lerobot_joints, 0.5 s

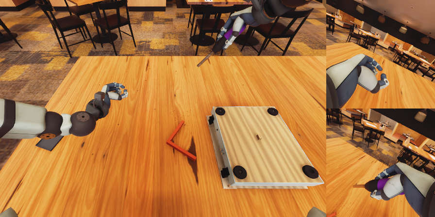R joints 144 32 52 71 49 -37 -27, 599 -191 341, -2 43 -90, 100 1 -1, 24, tips 6 11 104, 17 48 106, 4 47 106, -11 40 102. L joints 144 34 7 134 -32 49 15, 532 138 192, 55 -79 -27, -82 -57 -1, 4, tips 15 -28 90, 15 -52 92, 6 -37 62, -8 -34 55. Torso joints 589. Base. Head 0 50. Camera 131 0 558, 64 0 -77, 0 -100 0
{"right_j1.pos": 144.4, "right_j2.pos": 32.4, "right_j3.pos": 51.6, "right_j4.pos": 71.3, "right_j5.pos": 48.9, "right_j6.pos": -36.6, "right_j7.pos": -27.1, "right_grip.pos": 30, "right_thumb_x.pos": 5.9, "right_thumb_y.pos": 10.6, "right_thumb_z.pos": 104.4, "right_index_x.pos": 17.2, "right_index_y.pos": 47.6, "right_index_z.pos": 105.7, "right_middle_x.pos": 4.4, "right_middle_y.pos": 47.4, "right_middle_z.pos": 106.4, "right_ring_x.pos": -10.5, "right_ring_y.pos": 39.5, "right_ring_z.pos": 102.0, "left_j1.pos": 143.8, "left_j2.pos": 34.3, "left_j3.pos": 6.9, "left_j4.pos": 133.6, "left_j5.pos": -31.8, "left_j6.pos": 48.5, "left_j7.pos": 14.7, "left_grip.pos": 5, "left_thumb_x.pos": 14.5, "left_thumb_y.pos": -27.5, "left_thumb_z.pos": 90.3, "left_index_x.pos": 15.0, "left_index_y.pos": -51.6, "left_index_z.pos": 91.7, "left_middle_x.pos": 5.5, "left_middle_y.pos": -37.0, "left_middle_z.pos": 62.0, "left_ring_x.pos": -8.1, "left_ring_y.pos": -33.8, "left_ring_z.pos": 55.1, "t1.pos": 589.1, "forward.pos": 0.0, "left.pos": 0.0, "turn_left.pos": 0.0, "pan.pos": 0.0, "tilt.pos": 49.9}

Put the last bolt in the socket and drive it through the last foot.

{"right_j1.pos": 144.5, "right_j2.pos": 32.0, "right_j3.pos": 51.4, "right_j4.pos": 70.5, "right_j5.pos": 49.1, "right_j6.pos": -37.1, "right_j7.pos": -27.3, "right_grip.pos": 11, "right_thumb_x.pos": 10.4, "right_thumb_y.pos": 35.6, "right_thumb_z.pos": 100.3, "right_index_x.pos": 16.6, "right_index_y.pos": 34.7, "right_index_z.pos": 100.3, "right_middle_x.pos": 4.4, "right_middle_y.pos": 37.7, "right_middle_z.pos": 101.8, "right_ring_x.pos": -10.5, "right_ring_y.pos": 39.9, "right_ring_z.pos": 102.0, "left_j1.pos": 161.6, "left_j2.pos": 19.7, "left_j3.pos": -3.0, "left_j4.pos": 140.7, "left_j5.pos": 0.7, "left_j6.pos": 49.2, "left_j7.pos": 53.6, "left_grip.pos": 5, "left_thumb_x.pos": 14.9, "left_thumb_y.pos": -27.7, "left_thumb_z.pos": 90.3, "left_index_x.pos": 15.1, "left_index_y.pos": -51.3, "left_index_z.pos": 92.0, "left_middle_x.pos": 5.5, "left_middle_y.pos": -37.0, "left_middle_z.pos": 62.1, "left_ring_x.pos": -8.1, "left_ring_y.pos": -33.8, "left_ring_z.pos": 55.1, "t1.pos": 587.0, "forward.pos": -0.1, "left.pos": 0.0, "turn_left.pos": 0.0, "pan.pos": 0.0, "tilt.pos": 50.0}
